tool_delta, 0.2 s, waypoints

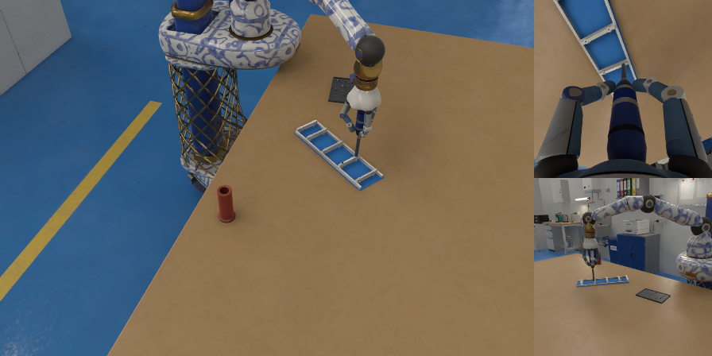R 257 925 1122, 2 100 -1, 95 -2 -31, 25, tips 0 -21 146, 21 12 146, -14 8 147. Base. Camera 1056, -1 71 71, 100 1 0

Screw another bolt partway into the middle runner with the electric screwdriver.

R500499503500500500481t500528484i466480476m531482474 B500500500
